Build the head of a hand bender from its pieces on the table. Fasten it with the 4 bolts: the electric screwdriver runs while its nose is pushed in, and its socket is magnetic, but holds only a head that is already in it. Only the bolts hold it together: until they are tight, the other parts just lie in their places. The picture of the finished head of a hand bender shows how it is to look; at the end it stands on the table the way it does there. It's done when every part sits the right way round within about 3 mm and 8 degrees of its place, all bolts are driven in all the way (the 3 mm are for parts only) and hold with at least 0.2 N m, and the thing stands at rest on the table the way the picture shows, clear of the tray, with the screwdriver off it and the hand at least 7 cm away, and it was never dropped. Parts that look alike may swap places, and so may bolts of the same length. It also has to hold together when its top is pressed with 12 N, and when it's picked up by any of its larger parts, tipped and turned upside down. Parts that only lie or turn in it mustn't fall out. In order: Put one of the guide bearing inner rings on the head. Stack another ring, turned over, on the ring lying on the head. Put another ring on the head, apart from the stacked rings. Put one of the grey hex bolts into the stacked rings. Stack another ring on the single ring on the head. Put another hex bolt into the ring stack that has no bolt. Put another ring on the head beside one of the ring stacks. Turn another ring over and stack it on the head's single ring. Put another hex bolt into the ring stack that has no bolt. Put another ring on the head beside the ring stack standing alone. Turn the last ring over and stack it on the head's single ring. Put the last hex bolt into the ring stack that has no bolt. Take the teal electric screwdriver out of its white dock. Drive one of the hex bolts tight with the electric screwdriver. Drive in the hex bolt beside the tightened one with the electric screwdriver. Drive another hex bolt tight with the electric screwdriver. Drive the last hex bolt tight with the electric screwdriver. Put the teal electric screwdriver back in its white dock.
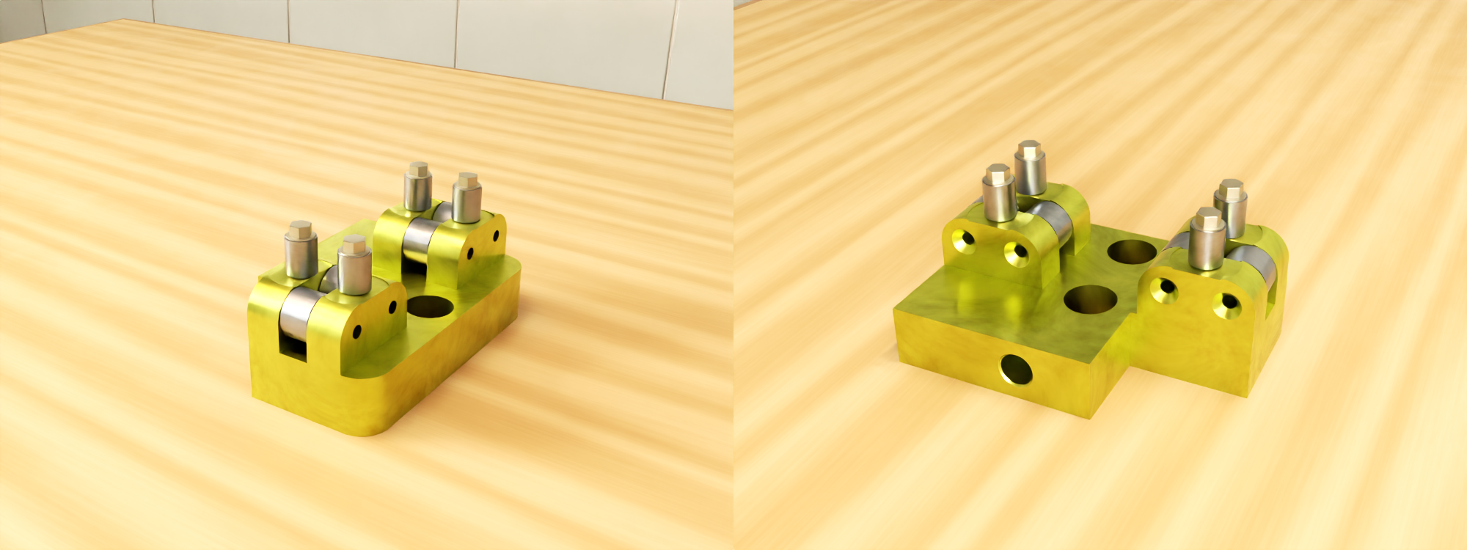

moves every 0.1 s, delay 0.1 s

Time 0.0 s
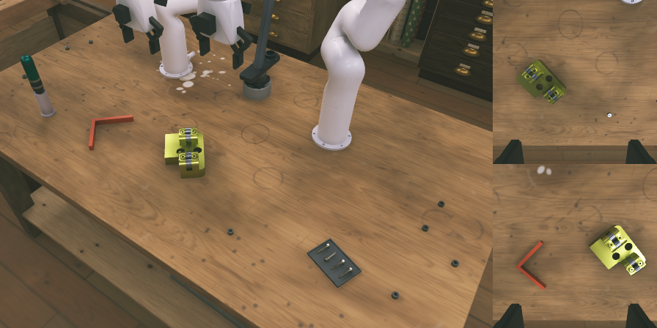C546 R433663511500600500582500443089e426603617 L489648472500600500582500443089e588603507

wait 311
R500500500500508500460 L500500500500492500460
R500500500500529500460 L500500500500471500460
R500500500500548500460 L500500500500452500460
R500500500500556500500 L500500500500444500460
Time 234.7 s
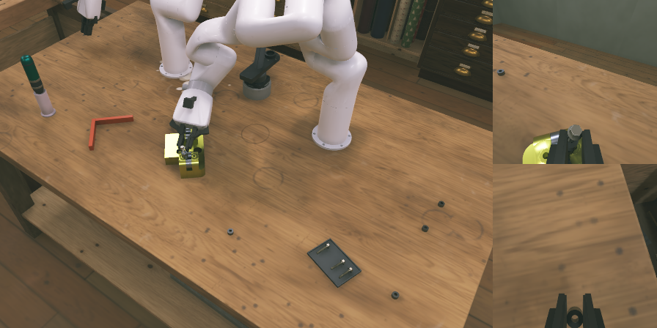C546 R343728648470591471431500572015e446616646 L460720473478547414402490519013e536615485

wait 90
L500499500
L500498500
L500497500501500502500
L499498500502500504500
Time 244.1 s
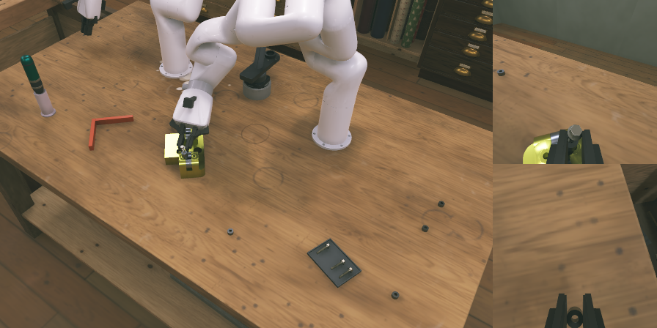C546 R343728648470591471431500572015e446616647 L460719473478547414402490519013e537614485

L498499500503500507500
L498499500504501509500
L498499500503501508500
L499500500502500505500
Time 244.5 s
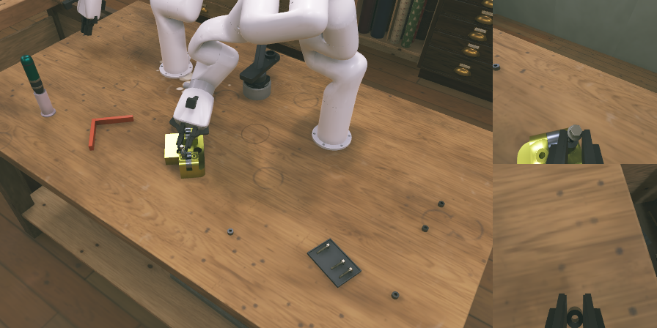C546 R343728647470591471431500572015e446616647 L460719473474548416404480519013e539612486

L499500501501500503500
hold
hold
hold
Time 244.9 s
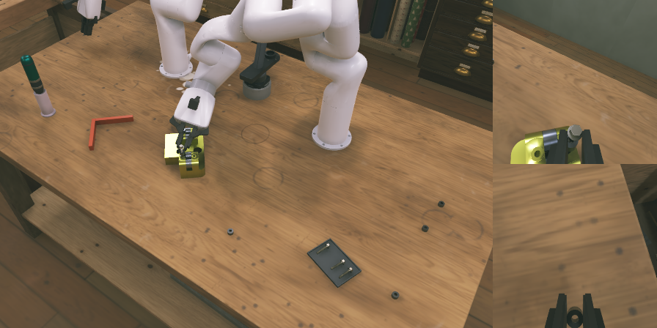C546 R343728647470591471431500572015e446616647 L459719473471548417405475519013e540612486

hold
hold
hold
hold
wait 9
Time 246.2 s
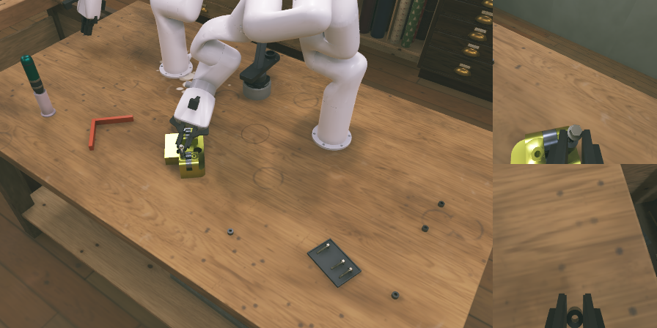C546 R343728647470591471431500572015e446616646 L459719473471548417405475519013e540612486

hold
hold
hold
hold
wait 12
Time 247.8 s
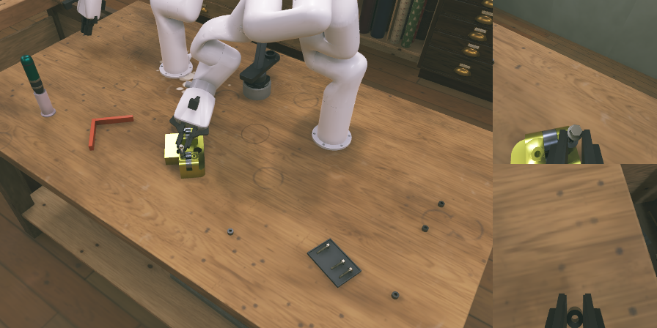C546 R343728647470591471431500572015e446616646 L459719473471548417405475519013e540612486

hold
hold
hold
hold
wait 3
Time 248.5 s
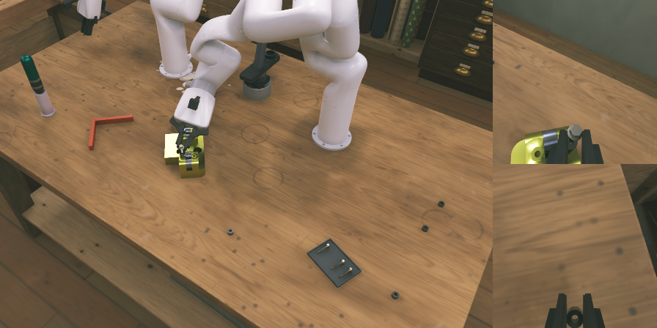C546 R343728647470591471431500572015e446616646 L459719473471548417405475519013e540612486

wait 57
L500501500
L501502501
L501502501
L500502500
L500502500
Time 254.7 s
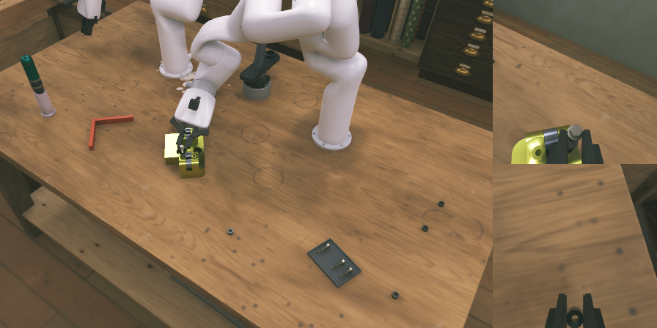C546 R343728647470591471431500572015e446616646 L459719473471548417405475519013e540612486

L500502500
L500500500
hold
hold
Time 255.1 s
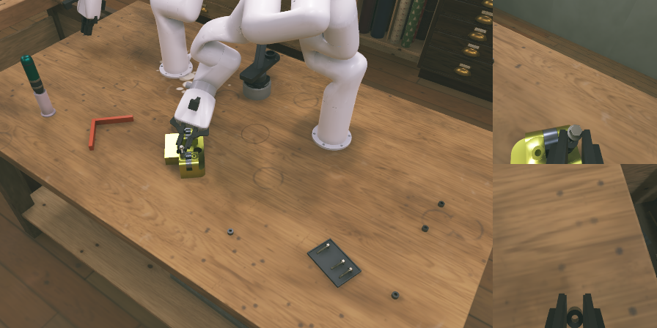C546 R343728648470591471431500572015e446616646 L459719473471548417405475519013e540612486

hold
hold
hold
hold
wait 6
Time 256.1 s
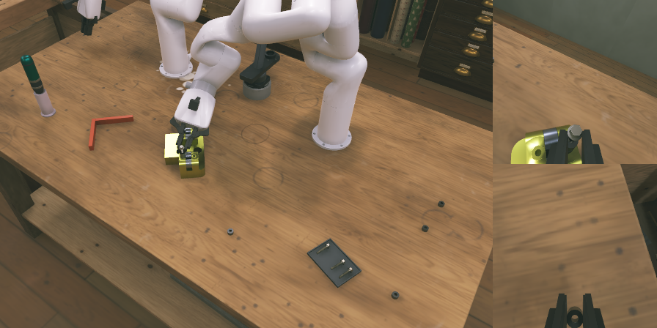C546 R343728647470591471431500572015e446616646 L459719473471548417405475519013e540612486

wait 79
L500500500500500500515
L500500500500500500510
hold
hold
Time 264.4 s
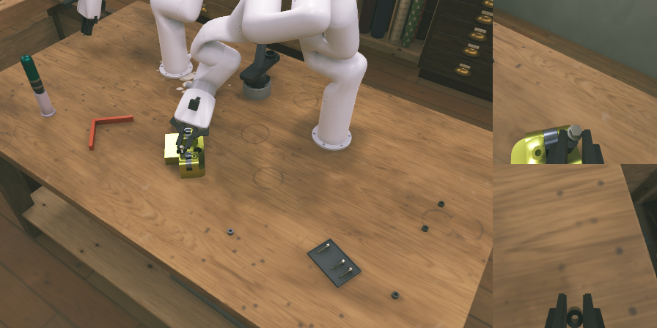C546 R343728647470591471431500572015e446616646 L459719473471548417405475519017e540612486

hold
hold
hold
hold
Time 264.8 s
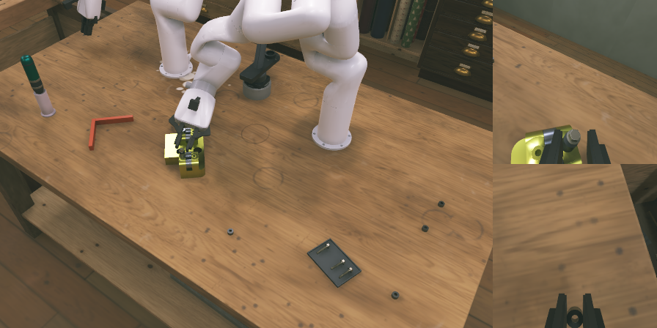C546 R343728647470591471431500572015e446616646 L459719473471548417405475519023e540612486

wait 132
R500500499 L501499500
R500497494 L502494501
R501494487 L504487502500500500496
R502488477 L509478500502498499500
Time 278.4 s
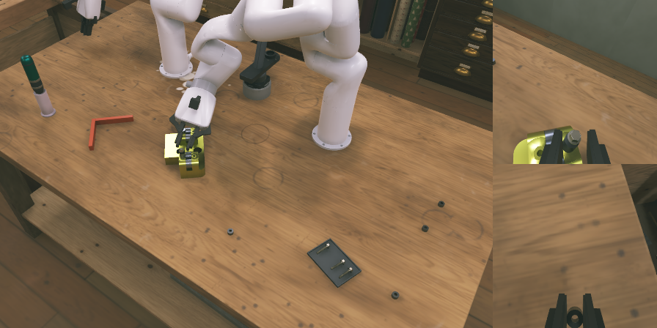C546 R343727646470591471431500572015e447616646 L460718474471548417405475519023e541611487

R504483467 L516473496503495499500
R505479458 L519479491505492498500
R506478456 L522492487508489497500
R506475452 L523499483509486497500
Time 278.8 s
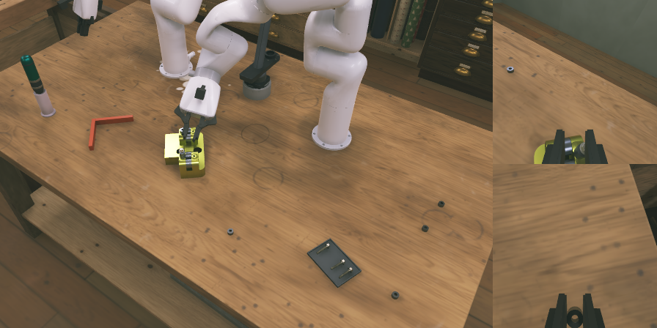C546 R345720631469591472431500573015e451613639 L467709471478553418403476510019e553604498

R506476453 L522502485509486498500
R505476452 L523503483509486499500
R505478453 L522503483510487499500
R505477453 L522504482510486499500
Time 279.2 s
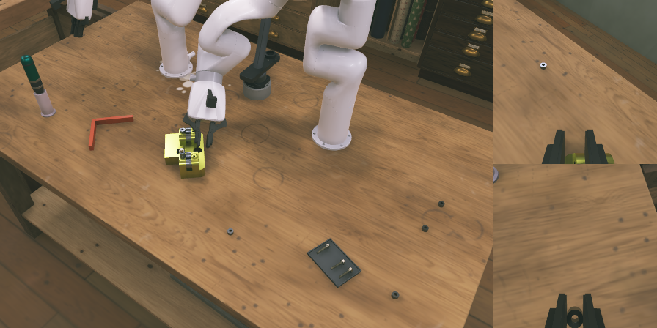C546 R348710612470591472431500572015e460612634 L476710465495563423403478488019e559602507

R505477455 L521503483509486500500
R505476454 L521503483509486501500
R507476453 L520503483509486502500
R508477454 L521503483509486502500
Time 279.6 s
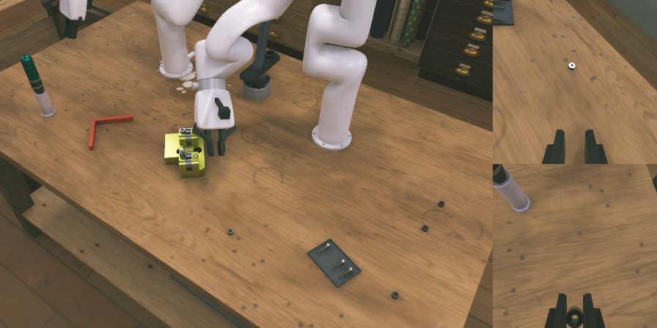C546 R350700592470591472431499573015e466614633 L485711458509573432408481466019e562602512

R508476456 L521503485509487502500
R510477455 L521503485509487503500
R512480453 L521503485509486503500
R516483453 L521502484509486504500
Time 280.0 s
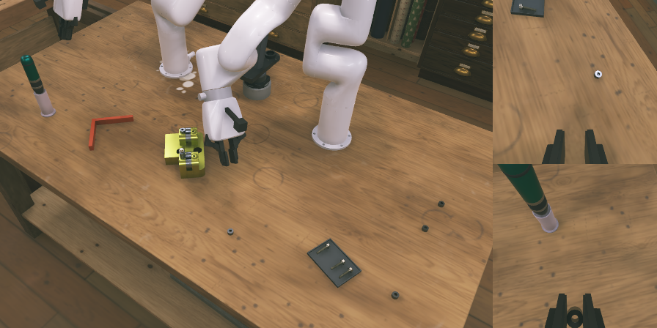C546 R355691573470591472431499573015e467615634 L494712452518581445417483447019e564602515

R519484453 L521502483508486504500
R522487455 L520502484508486504500
R524489456500500500500 L520502483508486505500
R526493459 L520502483507486506500
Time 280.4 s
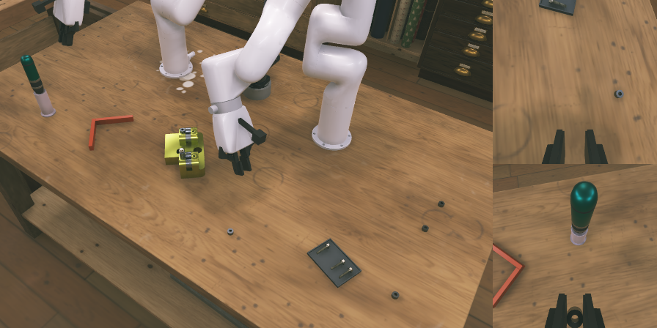C546 R363684554469591472431499573015e466614634 L503713445523589460431486429019e565602515

R531496459 L522503482507485506500
R535500461 L521503482507485506500
R537501463 L520503482507485507500
R538504468499500499500 L518502485506486507500
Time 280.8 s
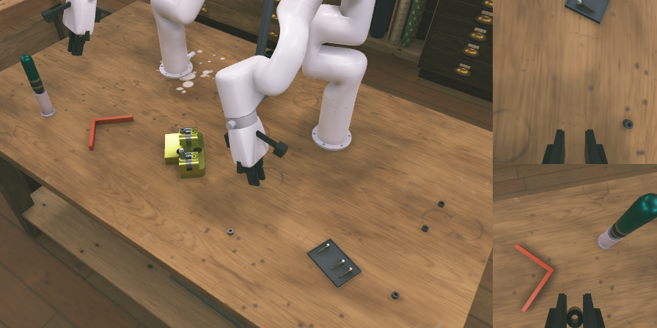C546 R377683537469591472432499573015e465614633 L512715437522594474450488414019e566601513

R541506469 L521502485505485508500
R542509472 L521502485505486508500
R544510473500500500500 L522502483504486508500
R545512475 L522503482504485508500
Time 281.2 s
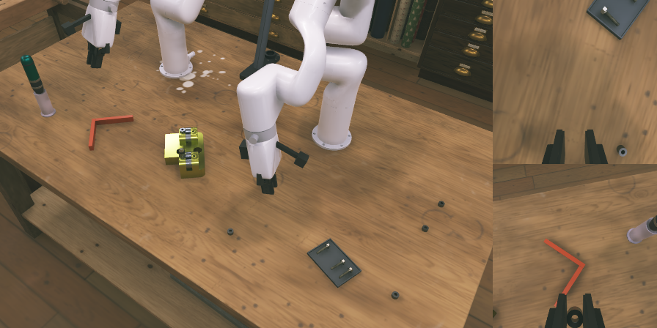C546 R394686525469591472432499573015e464613633 L520715431515598485470490405019e567601512

R545513476 L521504484504485509500
R544515477 L521503483503485509500
R543514478 L519502484502485509500
R543516479 L521503483502484509500
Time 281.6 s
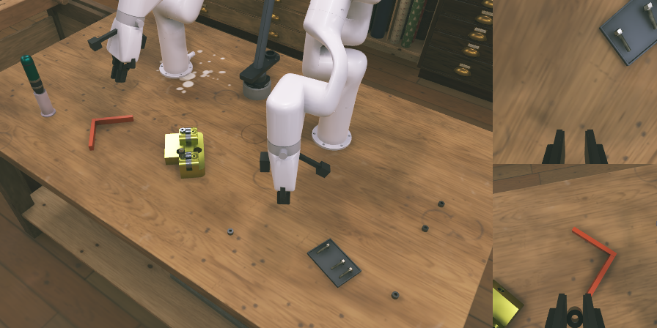C546 R413692515469591472432499573015e463611630 L529717424505600492492493401019e567601509

R543516479 L521502482501485510500
R544516478 L521502483501485510500
R546516477 L521502482500484510500
R546516478 L520503483500484510500
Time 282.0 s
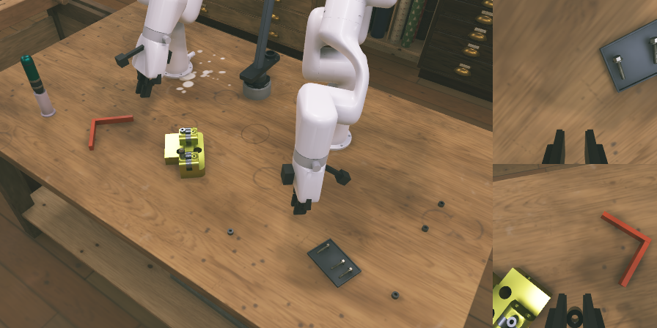C546 R432698506469591472432499573015e461608622 L538717417492600494516495401019e569601506

R544517481 L521502482499484509500
R543519481 L522502481499484509500
R537522483 L521503481498484510500
R526526488 L521508481497484510500
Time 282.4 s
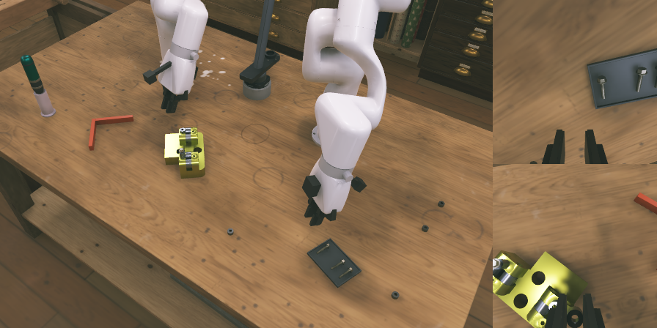C546 R450706498469591473432499573015e460605610 L547718409480597490539498408019e570601502

R513527494499500500500e490497471 L518513484497486508500
R505523497 L515522488498489506500
R501515499 L508526492498494503500
R500507500 L502523498499497501500
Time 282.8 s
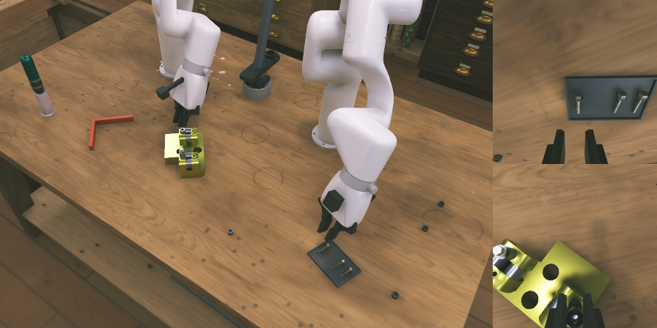C546 R456716495468591472432499574015e457604598 L554725403472594482555501417019e571602494

L500515499
hold
L500503501
hold
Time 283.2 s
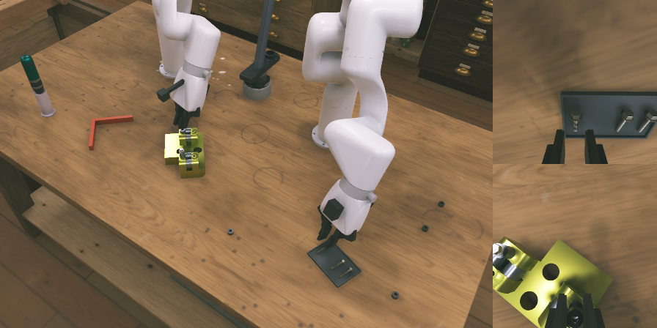C546 R456717495468591472432499573015e457604596 L554731403472594481557500418019e571604488

hold
L499500500
hold
hold
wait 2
